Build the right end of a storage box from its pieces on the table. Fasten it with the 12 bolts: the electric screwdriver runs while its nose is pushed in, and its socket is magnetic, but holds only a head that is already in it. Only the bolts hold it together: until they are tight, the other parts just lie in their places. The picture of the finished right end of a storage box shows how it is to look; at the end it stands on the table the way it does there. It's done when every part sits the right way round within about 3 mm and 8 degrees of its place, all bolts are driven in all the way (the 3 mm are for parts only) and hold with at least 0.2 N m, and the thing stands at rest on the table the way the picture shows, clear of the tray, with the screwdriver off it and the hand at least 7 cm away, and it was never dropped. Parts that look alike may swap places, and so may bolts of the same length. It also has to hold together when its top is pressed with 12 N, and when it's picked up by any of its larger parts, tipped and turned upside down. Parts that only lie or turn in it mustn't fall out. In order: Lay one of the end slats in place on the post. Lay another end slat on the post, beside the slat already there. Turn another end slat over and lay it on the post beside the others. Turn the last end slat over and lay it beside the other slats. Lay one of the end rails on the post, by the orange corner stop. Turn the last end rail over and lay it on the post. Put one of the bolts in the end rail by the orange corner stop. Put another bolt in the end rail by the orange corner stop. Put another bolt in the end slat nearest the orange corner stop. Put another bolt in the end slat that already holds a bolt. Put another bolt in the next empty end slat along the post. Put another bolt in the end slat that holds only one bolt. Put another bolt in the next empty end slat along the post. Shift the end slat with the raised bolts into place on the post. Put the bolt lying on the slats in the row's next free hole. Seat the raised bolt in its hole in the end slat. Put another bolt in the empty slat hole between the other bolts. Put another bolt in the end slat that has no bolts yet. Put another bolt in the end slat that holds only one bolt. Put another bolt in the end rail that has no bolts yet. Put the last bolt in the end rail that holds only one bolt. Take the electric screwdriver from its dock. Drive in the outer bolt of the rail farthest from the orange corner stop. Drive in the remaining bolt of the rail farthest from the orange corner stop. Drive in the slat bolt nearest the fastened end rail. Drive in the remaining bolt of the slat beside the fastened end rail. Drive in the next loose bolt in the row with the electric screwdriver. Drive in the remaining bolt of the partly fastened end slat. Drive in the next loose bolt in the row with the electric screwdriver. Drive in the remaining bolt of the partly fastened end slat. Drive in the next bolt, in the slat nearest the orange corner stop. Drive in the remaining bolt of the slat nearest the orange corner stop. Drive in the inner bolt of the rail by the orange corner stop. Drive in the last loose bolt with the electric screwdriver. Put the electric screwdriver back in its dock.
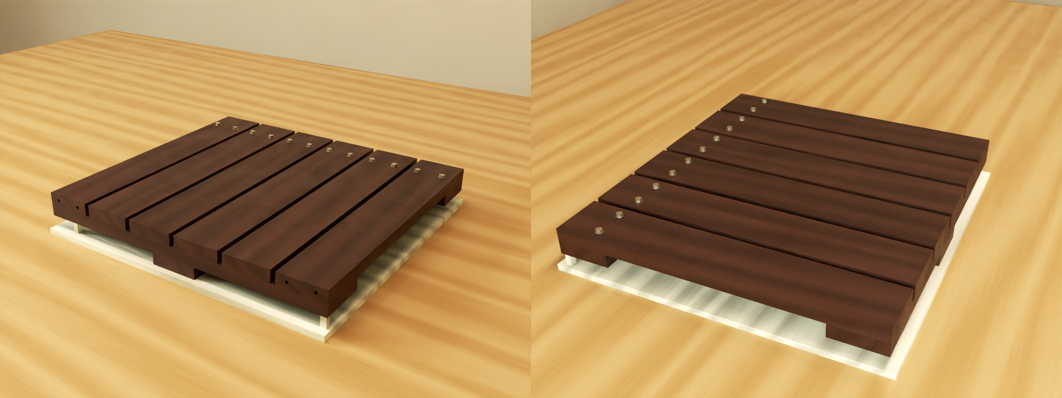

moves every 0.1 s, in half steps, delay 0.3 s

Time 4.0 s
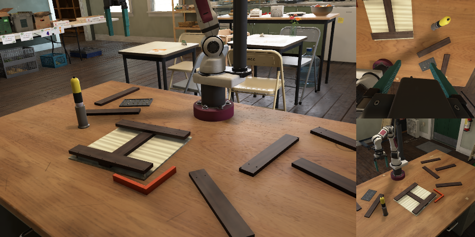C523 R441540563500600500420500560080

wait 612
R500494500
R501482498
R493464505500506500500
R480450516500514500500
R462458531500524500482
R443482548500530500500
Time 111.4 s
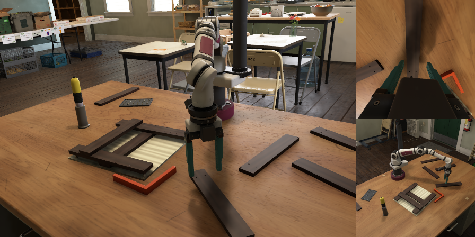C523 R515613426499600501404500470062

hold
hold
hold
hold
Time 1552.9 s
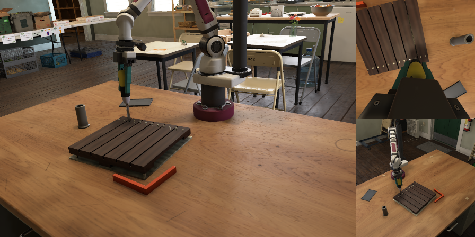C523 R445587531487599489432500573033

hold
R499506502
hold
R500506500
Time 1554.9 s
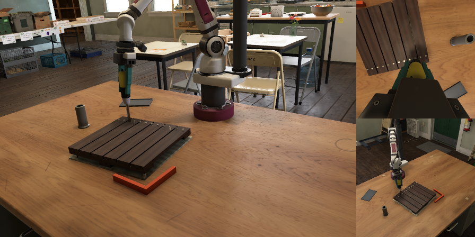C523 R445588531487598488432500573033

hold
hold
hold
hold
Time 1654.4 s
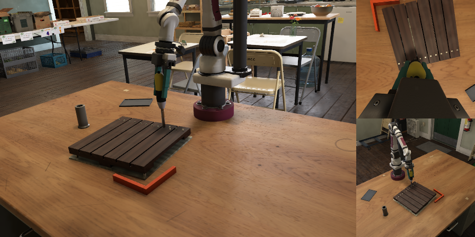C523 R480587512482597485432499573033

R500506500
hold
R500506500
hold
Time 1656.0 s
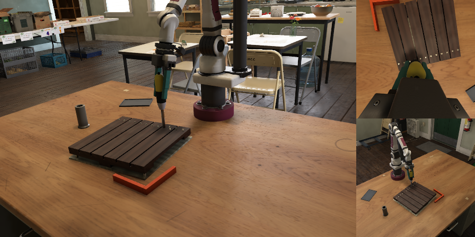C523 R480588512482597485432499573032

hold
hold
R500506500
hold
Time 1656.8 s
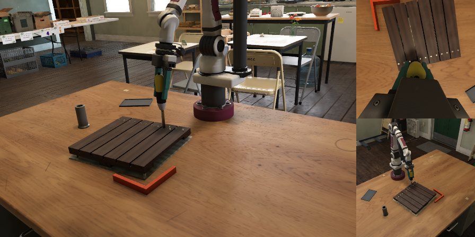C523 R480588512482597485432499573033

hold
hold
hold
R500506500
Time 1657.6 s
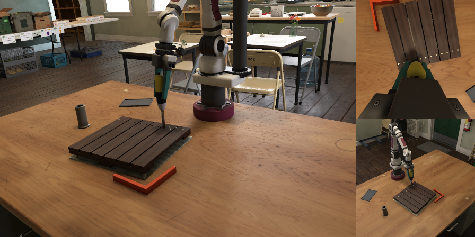C523 R480588512482597485432499573033

R516474493
R524482486
R527490485
R522496489
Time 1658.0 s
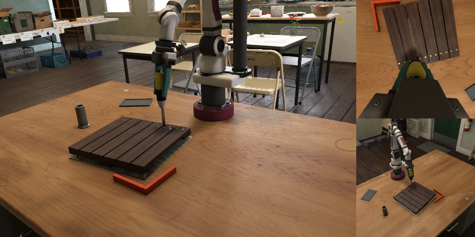C523 R480584512482597485432499574033

R513498493
hold
hold
hold
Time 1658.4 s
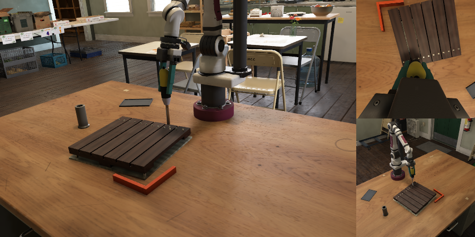C523 R485583509482597485432499574033

hold
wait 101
R500502500
R501508498
R501510498
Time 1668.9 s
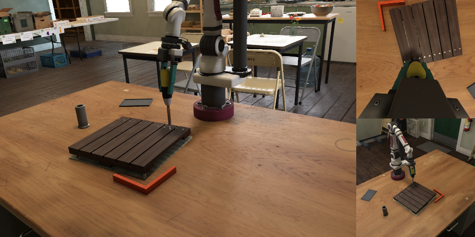C523 R485583509482597485432499573033

R500508500
R500506500
R500508500
R501508498
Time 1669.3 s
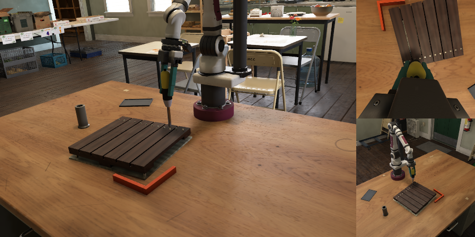C523 R485585509482597485432499573033

R500506500
R500506500
R500506500
hold
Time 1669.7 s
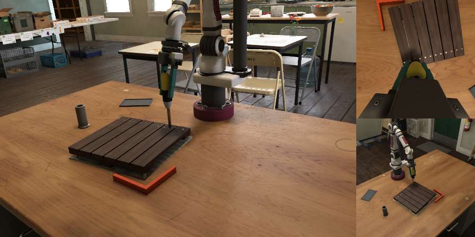C523 R485586509482597485432499573033

hold
hold
hold
hold
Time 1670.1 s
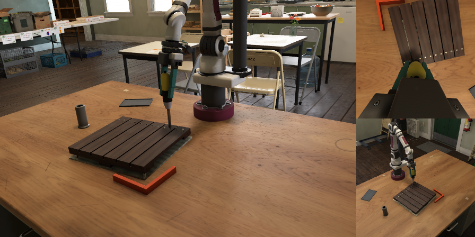C523 R485586509482597485432499573033

hold
hold
hold
hold
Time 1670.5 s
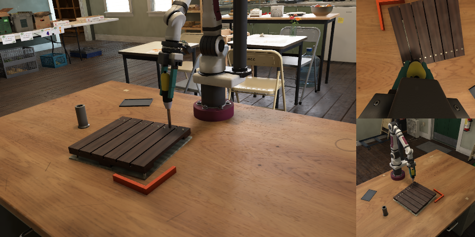C523 R485586509482597485432499573033

R500506500
hold
R500506500
hold
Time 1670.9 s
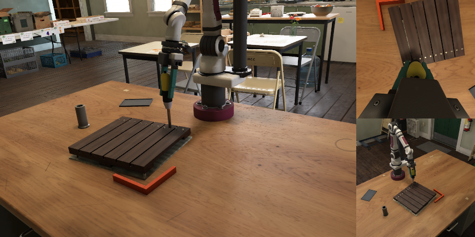C523 R485586509482597485432499573033

hold
hold
R500506500
hold
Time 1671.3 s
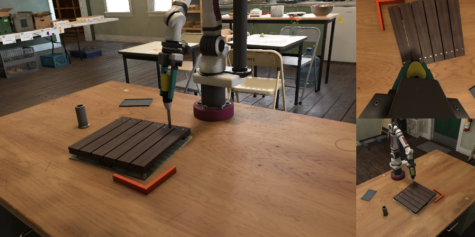C523 R485586509482597485432499573033

hold
hold
R499506502
hold
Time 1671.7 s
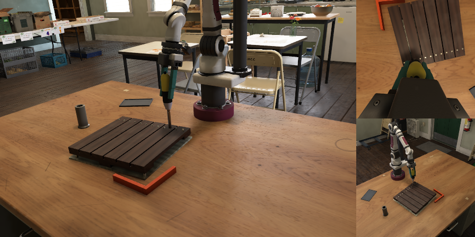C523 R485587509482597485432499573033

hold
hold
R500506500
hold
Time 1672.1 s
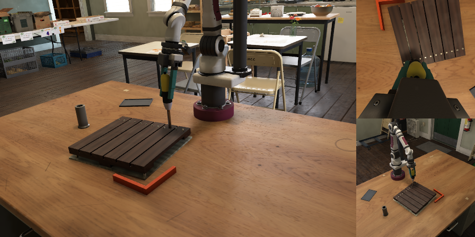C523 R485587509483597485432499573033

hold
R500506500
hold
R500506500
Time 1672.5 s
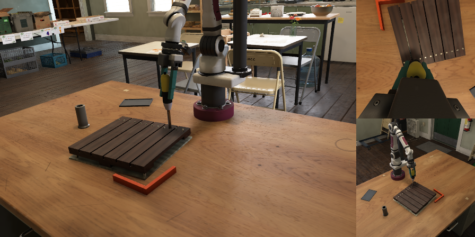C523 R485587509483597485432499574033

R500506500
hold
hold
R500506500
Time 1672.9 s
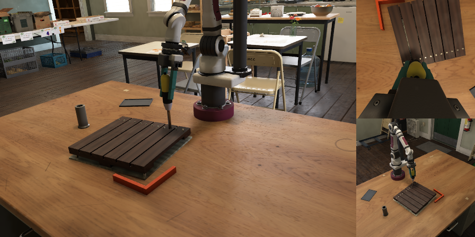C523 R485587508482597485432499573033

hold
R500506500
hold
R500506500
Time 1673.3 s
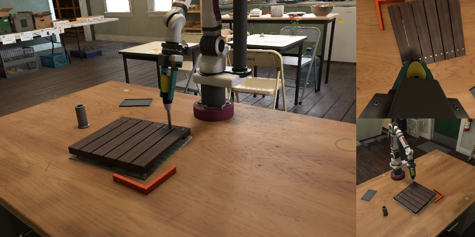C523 R485587508482597485432499573033

hold
R500506500
hold
R499508502
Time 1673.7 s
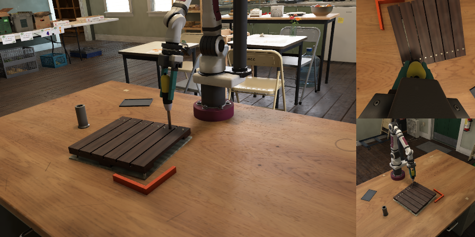C523 R485588508482597485432499573033

hold
hold
R500506500
hold
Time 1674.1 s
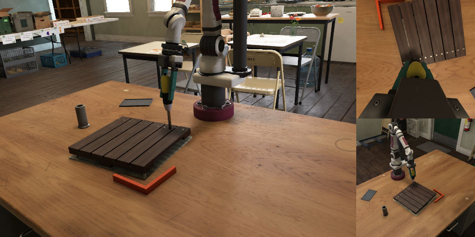C523 R485588509483597484431499573033

hold
hold
hold
hold
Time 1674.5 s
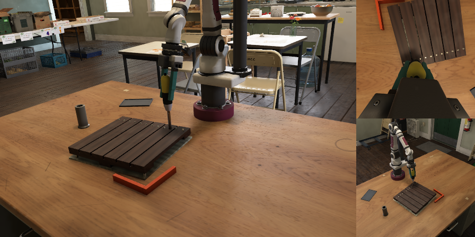C523 R485588509482597485432499573033

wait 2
R500502500
R500494500
R500486500
R503478499
R513476493
R524482486497500501500
R528492483
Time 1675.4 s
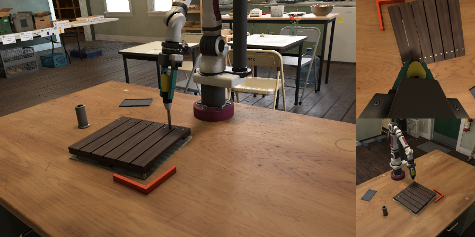C523 R485586509482597485432499574033

R526496487
R516498493
R506498497
hold
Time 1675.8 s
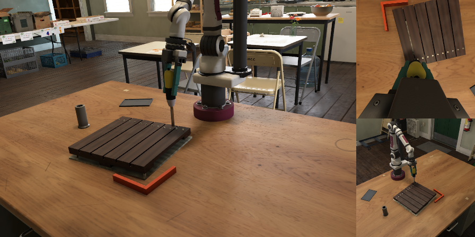C523 R490583506482597484432499574033

hold
hold
hold
hold
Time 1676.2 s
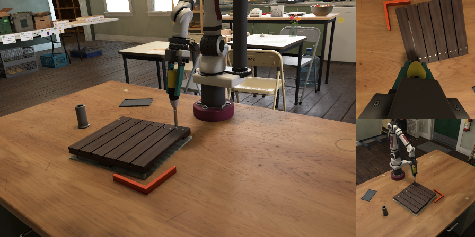C523 R491583505482597484432500574033

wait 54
R500500500
R499504502
R499508502
R499508502
R500506500
R502508501
R502510501
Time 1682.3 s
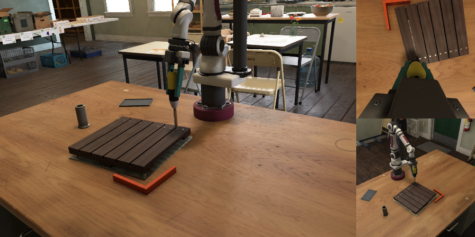C523 R491585506482597484432500573033

R502510501
hold
hold
R500506500
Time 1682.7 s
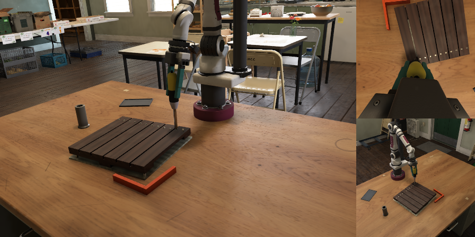C523 R491585506481597484432499574033

R500506500
hold
hold
hold
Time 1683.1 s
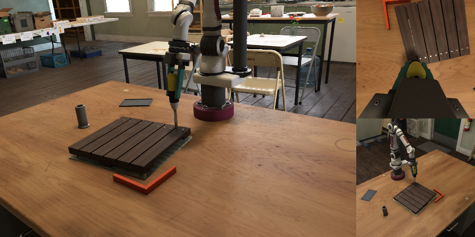C523 R491586506482597484432500573033

hold
hold
hold
R500504500
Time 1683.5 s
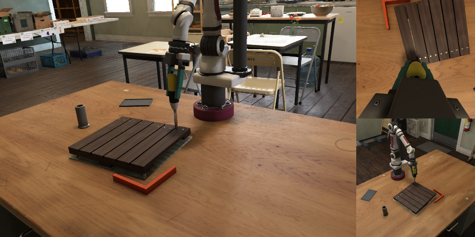C523 R491586506482597484432500573033

R500506500
hold
hold
hold
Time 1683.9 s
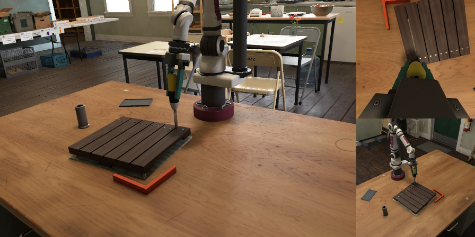C523 R491586506482597484432500573033

hold
R500506500
hold
hold
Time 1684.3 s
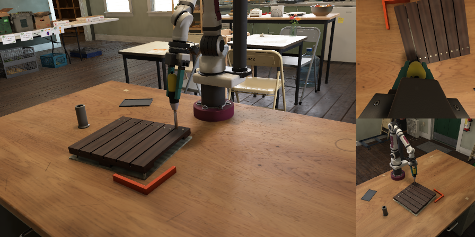C523 R491586506482597484432500573033

hold
hold
R500506500
hold
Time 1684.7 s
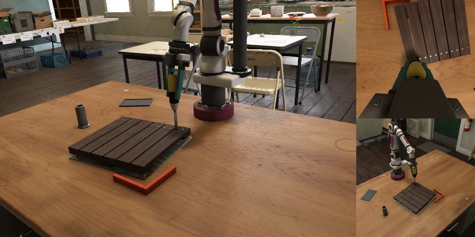C523 R491586506482597484432500573033

hold
R500506500
hold
hold
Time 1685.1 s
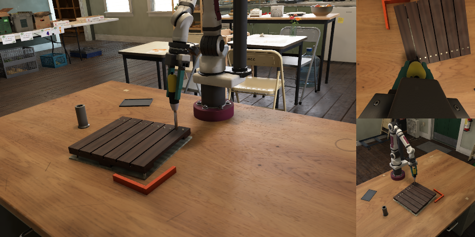C523 R491587506482597484432500573033

hold
hold
R497506501
hold
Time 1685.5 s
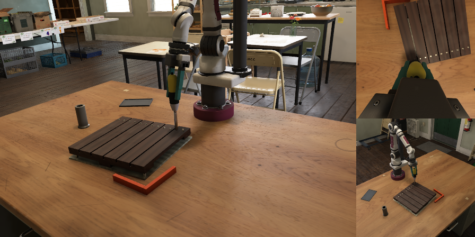C523 R491587506482597484432500574033

R500504500
R500504500
R500506500
hold
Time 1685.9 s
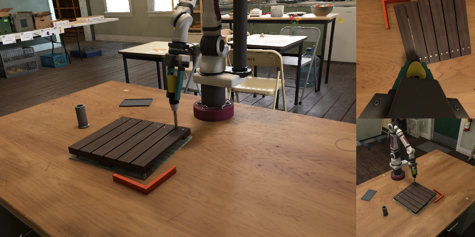C523 R491587506482597484432500574033

hold
hold
R500506500
hold
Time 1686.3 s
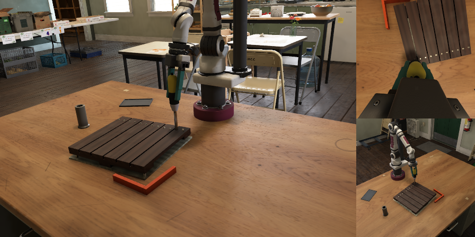C523 R491587506482597484432500574033

R500506500
R500506500
hold
R502506501
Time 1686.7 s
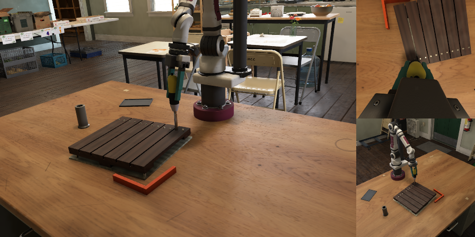C523 R491588506482597484432500574033

hold
R499506502
hold
hold
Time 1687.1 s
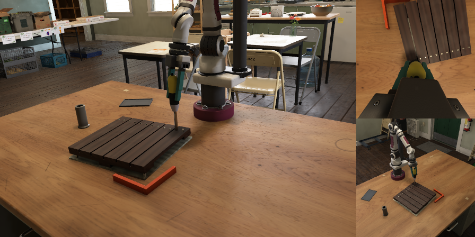C523 R491588506482597484432500573033

hold
hold
hold
hold
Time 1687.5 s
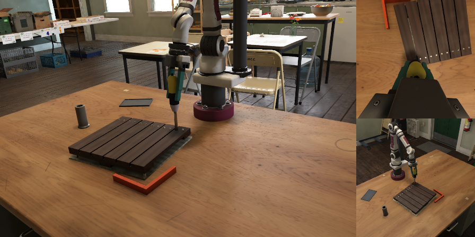C523 R491588506482597484432500573033

hold
R500502500
R500494500
R500486500
R500478500
R507474495
R519482486
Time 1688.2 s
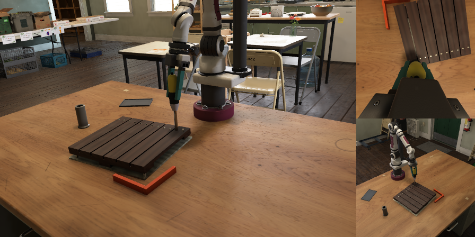C523 R491587506482597484432500573033

R527490481
R528494483
R520498488
hold
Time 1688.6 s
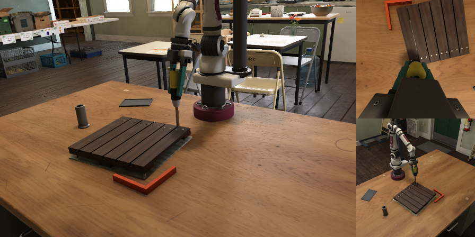C523 R494583504482597484432499574033

hold
hold
hold
hold
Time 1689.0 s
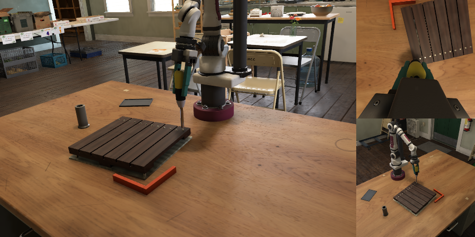C523 R497583502482597484432500574033

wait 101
R501500503
R501504503
R499504502
R499504502
R499504502
R499504502
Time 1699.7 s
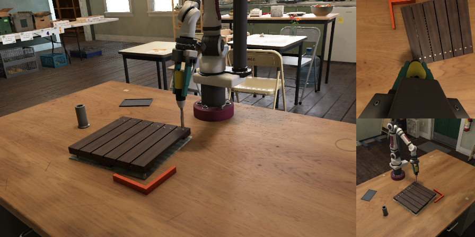C523 R497584502482597484432500574033

R501506503
R502508501
R502508501
R500508500
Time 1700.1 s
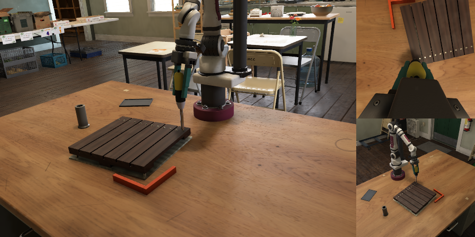C523 R497585503482597484432500574033

hold
R500506500
hold
hold
